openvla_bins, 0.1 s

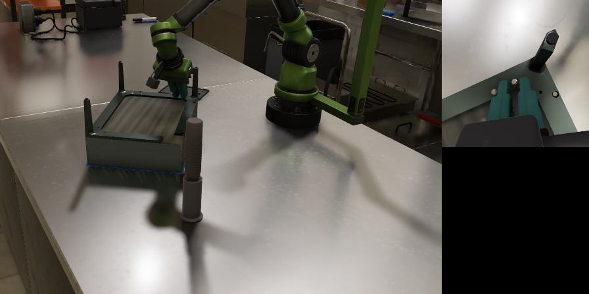R -114 -152 1424, 12 57 81, 94 19 -28, 12. Camera 604, 5 -89 -44

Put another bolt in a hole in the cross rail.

128 127 127 128 128 128 32
